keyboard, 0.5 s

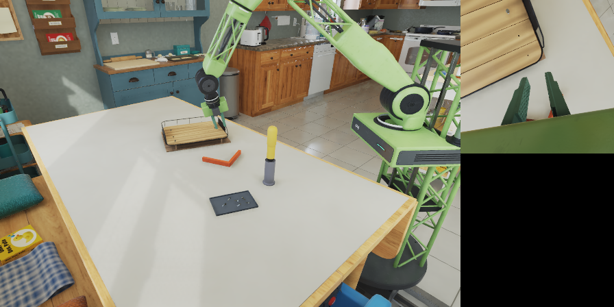R -48 501 1226, 21 95 24, 95 -26 15, 30. Base. Camera 600, 0 47 89, 100 1 0

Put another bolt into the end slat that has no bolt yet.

> d28 r5 s111 k13 q3 l12
